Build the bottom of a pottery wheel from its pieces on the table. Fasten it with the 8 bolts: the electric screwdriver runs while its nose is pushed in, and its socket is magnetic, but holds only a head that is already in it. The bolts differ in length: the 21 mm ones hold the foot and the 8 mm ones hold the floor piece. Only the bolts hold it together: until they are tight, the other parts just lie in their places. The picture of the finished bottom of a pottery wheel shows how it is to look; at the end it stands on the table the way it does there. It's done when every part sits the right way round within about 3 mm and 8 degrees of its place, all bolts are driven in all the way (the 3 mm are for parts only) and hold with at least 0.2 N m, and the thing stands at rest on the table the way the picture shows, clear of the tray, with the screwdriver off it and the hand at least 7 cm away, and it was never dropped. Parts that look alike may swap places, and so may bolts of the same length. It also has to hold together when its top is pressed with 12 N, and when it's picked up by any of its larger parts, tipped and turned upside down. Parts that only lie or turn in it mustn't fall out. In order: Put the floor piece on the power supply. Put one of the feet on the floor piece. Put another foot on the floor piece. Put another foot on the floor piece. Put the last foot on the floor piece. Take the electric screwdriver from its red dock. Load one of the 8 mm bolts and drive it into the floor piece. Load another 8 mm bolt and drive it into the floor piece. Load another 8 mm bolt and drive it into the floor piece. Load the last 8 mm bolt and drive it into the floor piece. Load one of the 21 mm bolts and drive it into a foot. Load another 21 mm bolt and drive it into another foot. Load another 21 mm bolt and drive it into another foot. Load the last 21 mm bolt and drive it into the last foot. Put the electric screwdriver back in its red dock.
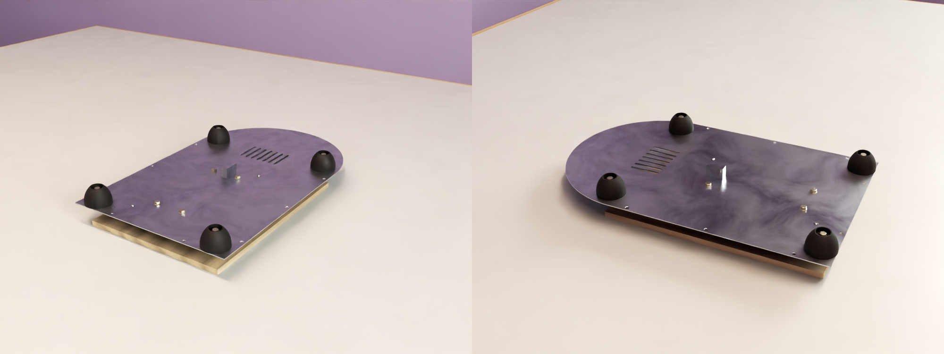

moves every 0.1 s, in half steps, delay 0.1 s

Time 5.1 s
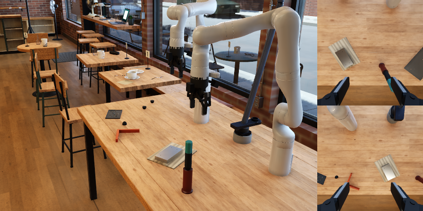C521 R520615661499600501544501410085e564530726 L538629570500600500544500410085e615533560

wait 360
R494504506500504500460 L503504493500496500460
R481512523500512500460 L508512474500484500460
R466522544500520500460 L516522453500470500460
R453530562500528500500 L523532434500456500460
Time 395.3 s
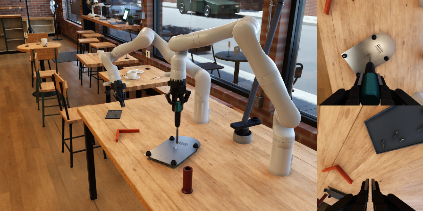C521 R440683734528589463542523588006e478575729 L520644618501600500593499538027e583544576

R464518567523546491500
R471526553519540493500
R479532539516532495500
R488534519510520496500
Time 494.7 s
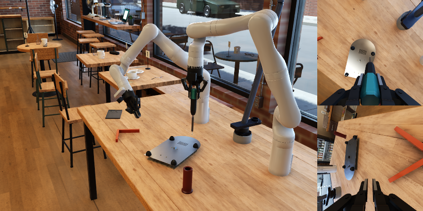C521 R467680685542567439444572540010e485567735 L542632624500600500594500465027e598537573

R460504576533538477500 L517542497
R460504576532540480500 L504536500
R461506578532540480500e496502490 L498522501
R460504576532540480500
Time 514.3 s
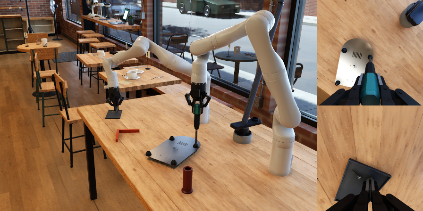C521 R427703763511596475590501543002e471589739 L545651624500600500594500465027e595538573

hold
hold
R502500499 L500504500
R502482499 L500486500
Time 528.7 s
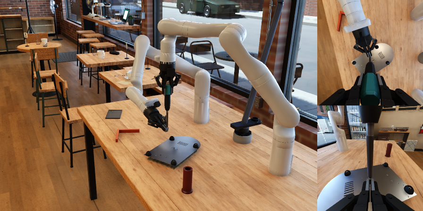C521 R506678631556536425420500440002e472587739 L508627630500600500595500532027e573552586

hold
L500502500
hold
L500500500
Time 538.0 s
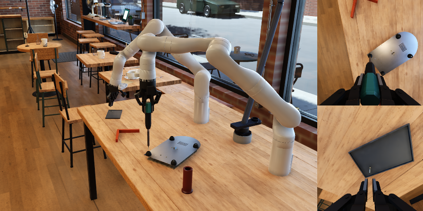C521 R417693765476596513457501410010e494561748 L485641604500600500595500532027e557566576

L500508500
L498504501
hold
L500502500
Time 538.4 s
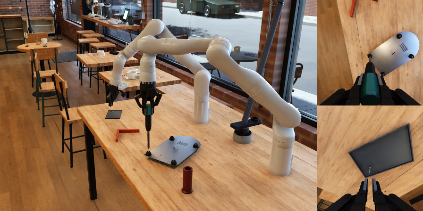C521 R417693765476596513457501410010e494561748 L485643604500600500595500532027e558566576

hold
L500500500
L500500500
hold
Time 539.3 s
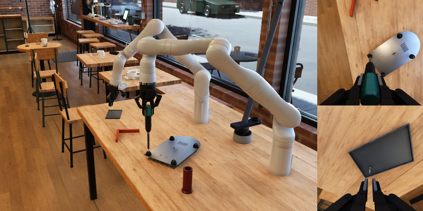C521 R417693765476596513457501410010e494561748 L485645604500600500595500532027e557566575

L500502500
hold
hold
hold
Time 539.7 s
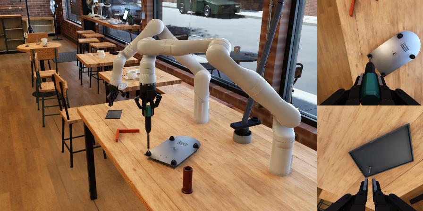C521 R417693765476596513457501410010e494561748 L485645604500600500595500532027e557566575

hold
hold
hold
hold
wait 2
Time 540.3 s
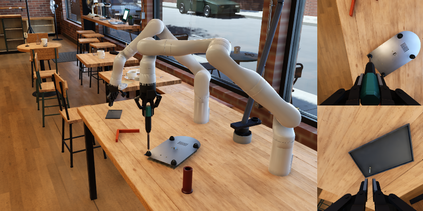C521 R417693765476596513457501410010e494561748 L485645604500600500595500532027e557566575

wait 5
L503500501
L503504501
L503508501
L500506500
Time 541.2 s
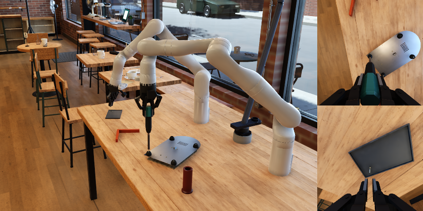C521 R417693765476596513457501410010e493561748 L485646604500600500595500532027e558566575

L500506500
L500504500
hold
L500500500
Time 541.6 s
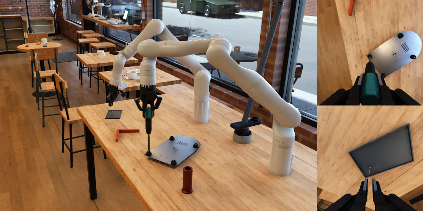C521 R417693765476596513457501410010e494561748 L485647604500600500595500532027e558566575

L500500500
L500502500
hold
L500502500
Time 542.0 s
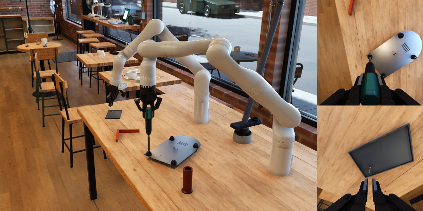C521 R417693765476596513457501410010e494561748 L485648604500600500595500532027e558566575

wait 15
L496504498
L495504496
L501502497
L504502500
L499502503
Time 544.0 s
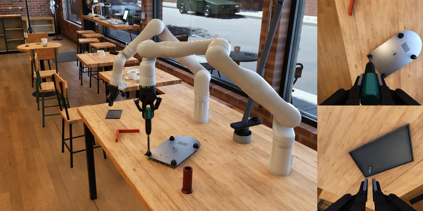C521 R417693765476596513457501410010e494561748 L485648604500600501595500532027e557566575

L495504503
L498504497
L501502494
L502502499
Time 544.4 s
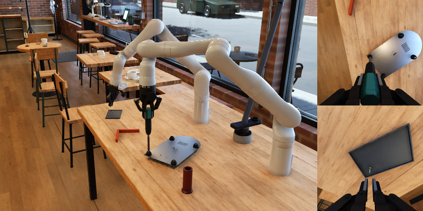C521 R417693765476596513457501410010e493561748 L485648604500600500595500532027e557566575

L500502504
L497500502
L496502498
L502502496
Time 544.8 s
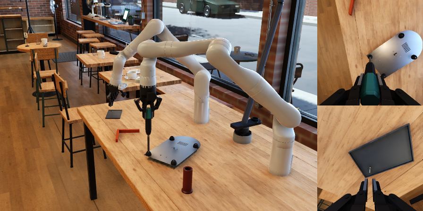C521 R417693765476596513457501410010e494561748 L485648604500600500595500532027e557566575

L506502499
L503502501
L498502501
hold
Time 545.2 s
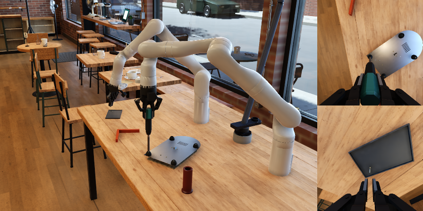C521 R417693765476596513457501410010e494561748 L485648604499600500595501532027e558565574

hold
hold
hold
hold
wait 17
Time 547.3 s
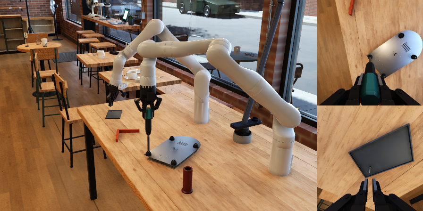C521 R417693765476596513457501410010e494561748 L485648604500600500595500532027e557566575

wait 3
R500510500500502500500 L500504500
R500522500500504500500 L500506500
R503532501500506500500 L500508500
R501530502500506500500 L500510500
R500524500 L500510500
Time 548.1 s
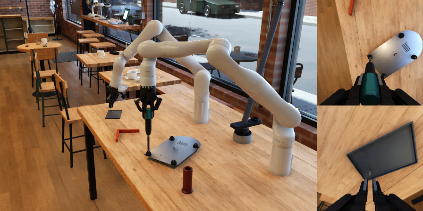C521 R417697765476596513455501411010e491563747 L485648604500600500595500532027e557566575

R499522498 L500512500
R499516498
R502512499 L500512500
R500508500
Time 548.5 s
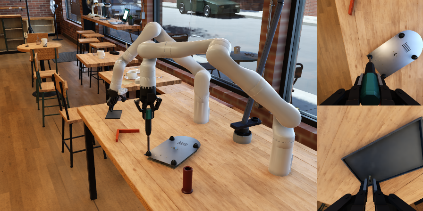C521 R417701765477596514454501411010e489566747 L485649604500600500595500532027e557566575

R500506500 L499512498
R500504500
R500502500 L500512500
R500504500
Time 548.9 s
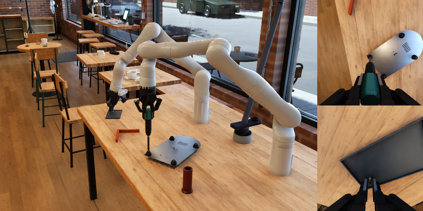C521 R417703765476596514454501411010e488566747 L485649604500600500595500532027e557566575

R500504500500500500490
hold
L500512500
hold
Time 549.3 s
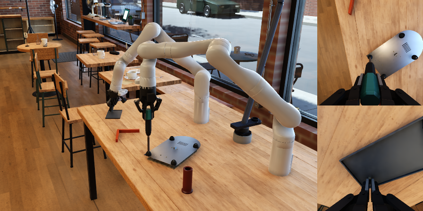C521 R417703765476596514454501411002e488566747 L485649604500600500595500532027e557566575

hold
hold
L500512500
hold
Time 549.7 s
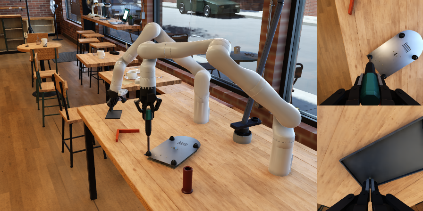C521 R417703765476596514454501411002e488566747 L485649604500600500595500532027e557566575

L500512500
hold
L500512500
hold
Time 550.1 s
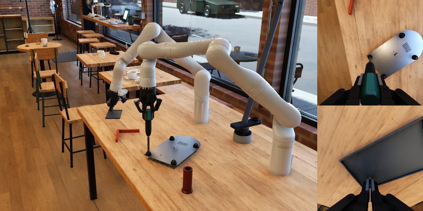C521 R417703765476596514454501411002e488566747 L485650604500600500595500532027e557566575

L500514500
hold
hold
hold
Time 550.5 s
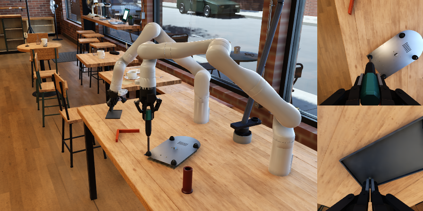C521 R417703765476596514454501411002e488566747 L485650604500600500595500532027e557566575

hold
L500514500
hold
hold
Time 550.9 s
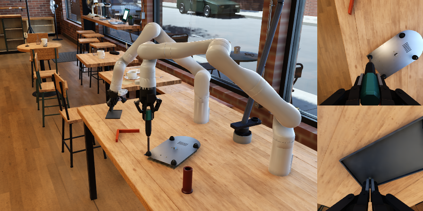C521 R417703765476596514454501411002e488566747 L485650604500600500595500532027e557566575

hold
hold
hold
hold
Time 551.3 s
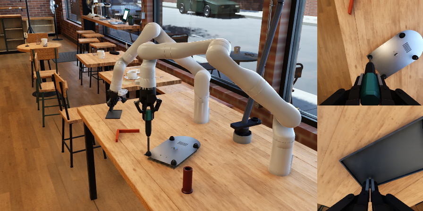C521 R417703765476596514454501411002e488566747 L485650604500600500595500532027e557566575

hold
hold
hold
hold
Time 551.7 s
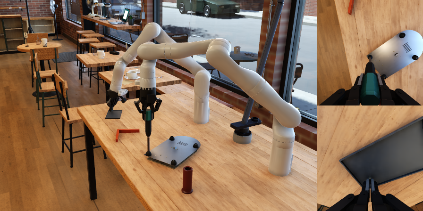C521 R417703765476596514454501411002e488566747 L485650604500600500595500532027e557566575

hold
hold
hold
hold
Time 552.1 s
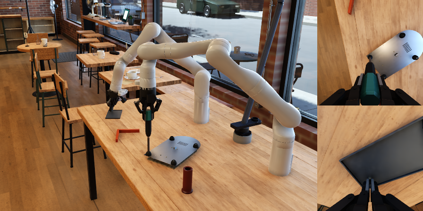C521 R417703765476596514454501411002e488566747 L485650604500600500595500532027e557566575

hold
hold
hold
hold
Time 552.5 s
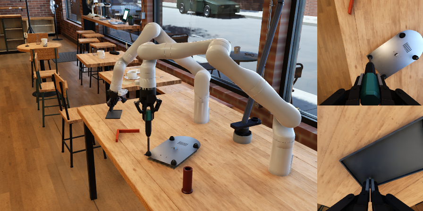C521 R417703765476596514454501411002e488566747 L485650604500600500595500532027e557566575

hold
hold
hold
hold
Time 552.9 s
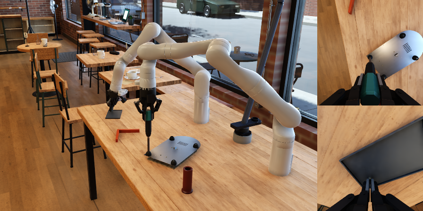C521 R417703765476596514454501411002e488566747 L485650604500600500595500532027e557566575

hold
hold
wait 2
R501496502 L500502500
R501478502 L500482500
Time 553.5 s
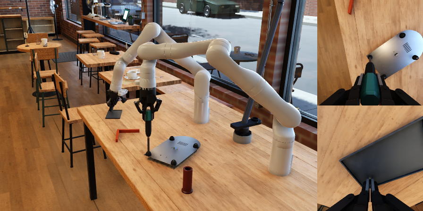C521 R417703765476596514454501411002e488566747 L485650604500600500595500532027e557566575

R498458501 L500464500
R497448499 L500448500
R500460500 L498442501
R501480502 L501458502
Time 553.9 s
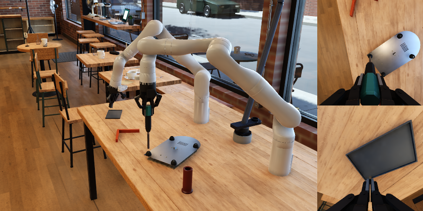C521 R417696765476596514454501411002e492563747 L485644604500600500595500532027e558566575

L500470500
hold
hold
hold
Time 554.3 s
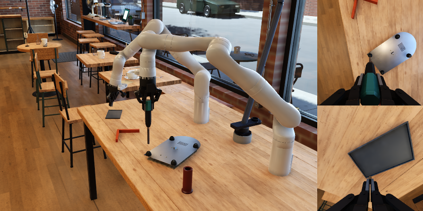C521 R417693765476596514454501411002e493561747 L485638604500600500595500532027e558566577

hold
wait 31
L501496502
R505484492496502498500 L501472502500506500500
R511464484491504494500 L502442503500512500500
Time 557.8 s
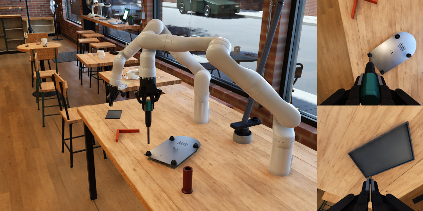C521 R417693765477596513453501411002e493561747 L485638604500600500595500531027e558566577

R523456460484506489500e521480504 L515426521500518500500
R543470432481506484500 L536434544500522500500
R553486411477506481500 L553450564500524500500
R555490405477506481500 L562460567500522500500
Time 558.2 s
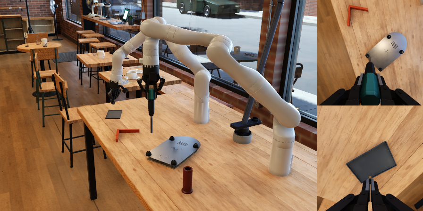C521 R424686754485599503450495414002e497558748 L490624610500600500598500518027e559564581

R556496407477508479500 L561472566499520498500
R558498403477506479500 L555474560500518500500
R556496404477506479500 L550476551500516500500
R557494406477508479500 L542482542500514500500
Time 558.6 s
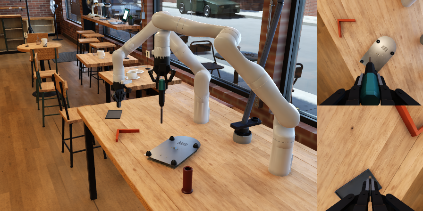C521 R435685734499599487444489418002e498556747 L502618623500600500600500503027e567556585

R557496406477508479500 L530496531501512497500
R558498403477506479500e492506495 L520508521501508497500
R558498403477506479500 L510508508500504500500
R556496404479508478500 L502502503
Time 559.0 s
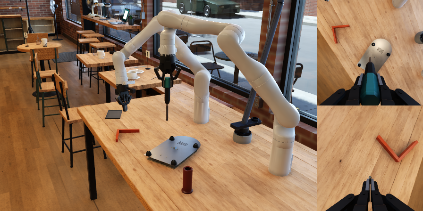C521 R447683713513595472438485423002e498557746 L508618629501600500600499496027e571554587

R557494406478508476500
R557494406478506476500
R556494407479506478500
R557496406479506478500
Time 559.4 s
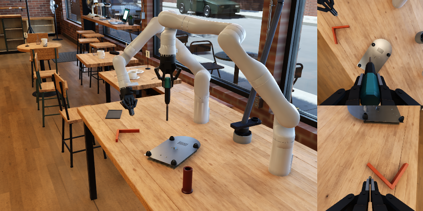C521 R458682696524588459432485428002e495559745 L508618629500600500600500495027e572553586

R559496405479506478500e479520492
R558494408481506477500
R561494411481504477500
R562494413481506477500
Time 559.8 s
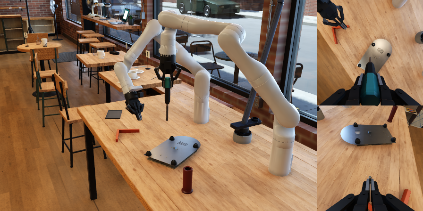C521 R472681673538574445426488433002e490563743 L508618629500600500600500495027e572553586

R567494414481506477500
R571494417481504477500
R571494421481504477500
R572494423483504475500e465544496
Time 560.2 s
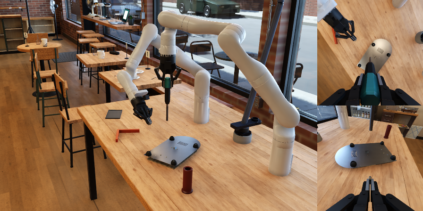C521 R486679654547559434422492437002e484570743 L508618629500600500600500495027e572553586

R567494426484504477500
R560496433485504479500
R550498444487504482500
R541500452489502486500
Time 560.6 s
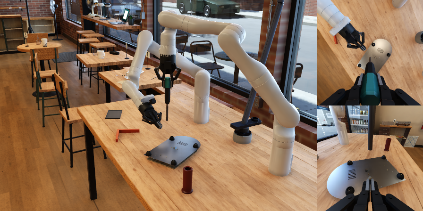C521 R500678639554542427420498440002e477580742 L508618629500600500600500495027e572553586

R530500461492502491500
R522500470e489516486
R511500484
R504500495
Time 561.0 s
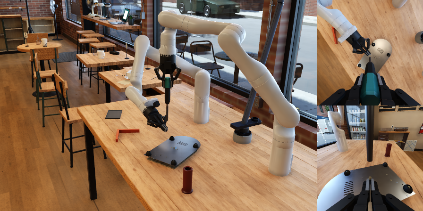C521 R506678632556536425420500441002e472587740 L508618629500600500600500495027e572553586

R498500501500500500500
hold
hold
hold
hold
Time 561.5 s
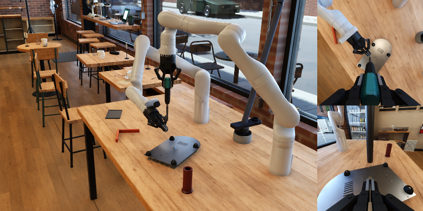C521 R506678631556536425420500440002e472587739 L508618629500600500600500495027e572553586

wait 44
L500500500
L500510500
L501520502
L498526501500498500500
L498524501
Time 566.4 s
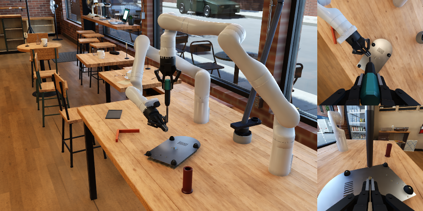C521 R506678631556536425420500440002e472587739 L508621629500600500600500496027e572553586

L499522498
L502516499
L500510500
L500506500
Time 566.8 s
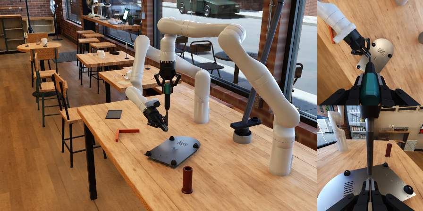C521 R506678631556536425420500440002e472587739 L508626629500600500600500496027e572553585

L500506500
L500504500
L500502500
L500502500
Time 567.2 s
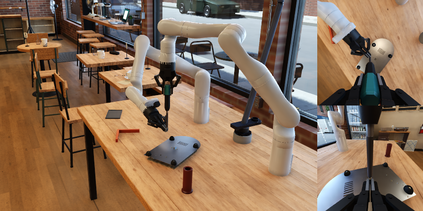C521 R506678631556536425420500440002e472587739 L508627629500600500600500496027e572553585

hold
L500500500
hold
L500500500
L500500500
L500502500
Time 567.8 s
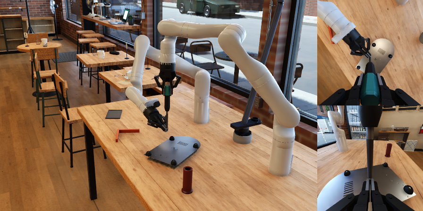C521 R506678631556536425420500440002e472587739 L508628629500600500600500496027e572553584

L500502500
L500502500
hold
hold
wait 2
